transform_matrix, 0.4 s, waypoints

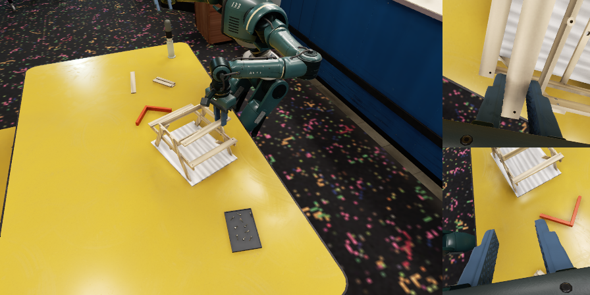R 409 -49 415, 1 71 -71, 100 -1 0, 42. L 362 494 195, -1 -1 -100, 35 -94 0, 24. Base. Camera 667 1276 885, -26 -66 -70, -93 37 0
right matrix: 0.002 1.000 0.006 0.409 0.707 -0.006 0.707 -0.049 0.707 0.003 -0.707 0.415; gripper: 0.042
left matrix: 0.937 0.349 -0.012 0.362 0.349 -0.937 -0.008 0.494 -0.014 0.003 -1.000 0.195; gripper: 0.024
base: 0.000 0.000 0.000

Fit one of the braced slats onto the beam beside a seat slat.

right matrix: 0.007 1.000 0.001 0.410 0.706 -0.006 0.708 -0.050 0.708 -0.005 -0.706 0.415
left matrix: 0.937 0.349 -0.008 0.363 0.349 -0.937 0.001 0.496 -0.007 -0.004 -1.000 0.163; gripper: 0.000
